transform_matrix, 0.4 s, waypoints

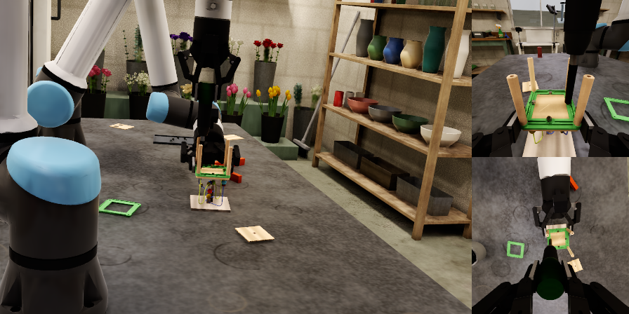R 361 -13 259, 0 0 -100, 96 -26 0, 34. L 392 5 81, -17 -95 -26, -99 17 0, 74. Camera 67 -1169 439, 30 92 -26, 95 -28 10
right matrix: 0.263 0.965 0.002 0.361 0.965 -0.263 0.002 -0.013 0.003 0.002 -1.000 0.259; gripper: 0.034
left matrix: -0.044 -0.985 -0.166 0.392 -0.256 0.172 -0.951 0.005 0.966 0.000 -0.260 0.081; gripper: 0.074

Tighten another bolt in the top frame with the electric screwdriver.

right matrix: 0.271 0.962 0.001 0.360 0.962 -0.271 -0.003 -0.014 -0.003 0.002 -1.000 0.255; gripper: 0.024
left matrix: -0.046 -0.985 -0.167 0.392 -0.255 0.173 -0.951 0.006 0.966 -0.001 -0.259 0.081; gripper: 0.064
